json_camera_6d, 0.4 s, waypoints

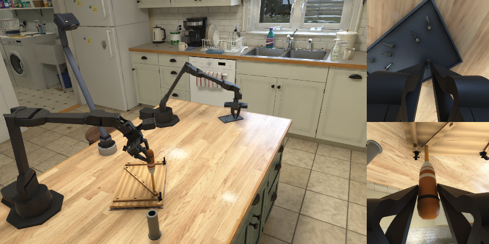R -135 141 1038, 54 73 41, -8 -44 90, 31. L 353 -30 1781, 5 90 44, 96 7 -27, 9. Camera 784, -5 -90 -44
{"right": {"position": [-0.135, 0.141, 1.038], "rotation": [-0.836, 0.518, 0.183, -0.076, -0.438, 0.896], "gripper": 0.031}, "left": {"position": [0.353, -0.030, 1.781], "rotation": [0.272, -0.440, 0.856, 0.961, 0.075, -0.266], "gripper": 0.009}}

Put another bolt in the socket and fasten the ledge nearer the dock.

{"right": {"position": [-0.135, 0.144, 1.040], "rotation": [-0.835, 0.519, 0.184, -0.075, -0.438, 0.896], "gripper": 0.027}, "left": {"position": [0.352, -0.031, 1.782], "rotation": [0.272, -0.440, 0.856, 0.961, 0.077, -0.266], "gripper": 0.002}}
